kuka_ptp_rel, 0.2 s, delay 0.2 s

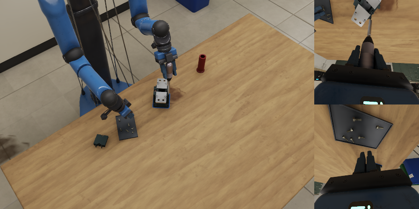R joints 2 6 87 24 -92 -91, 484 -140 68, 4 40 -92, -100 -1 -4, 8. L joints -17 7 119 -1 -98 2, 526 81 252, 46 -12 -88, 26 97 0, 39. Torso joints 742. Base. Camera 1242 -577 1359, -45 37 -81, 64 77 -1

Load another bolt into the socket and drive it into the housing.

R: PTP_REL {A1 -2.16, A2 0.27, A3 0.26, A4 -5.01, A5 -0.80, A6 -11.47}
R: GRIP(9.2)
L: GRIP(1.0)
